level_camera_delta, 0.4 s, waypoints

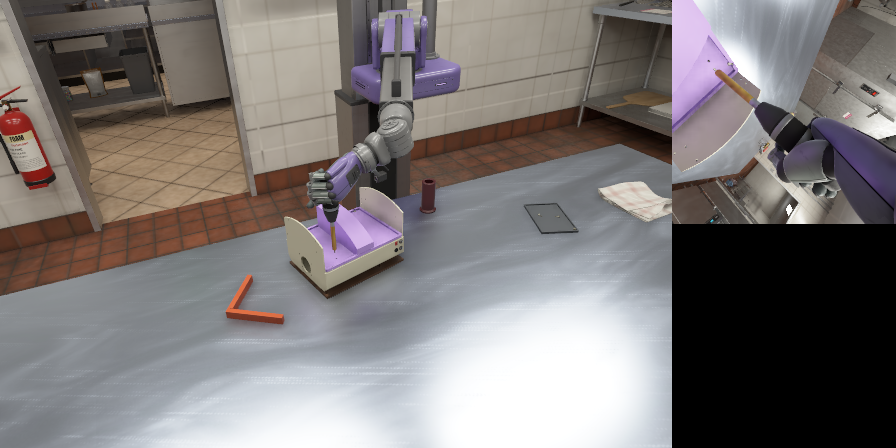R -102 464 862, -96 21 20, -14 26 -96, 0, tips 36 65 102, 19 31 76, 6 29 74, -9 26 68, -19 29 64. Base. Camera 711, -3 53 84, 100 6 0

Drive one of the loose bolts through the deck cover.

R501504498500500499500t498506496i500499476m500500498r500502486l504502499
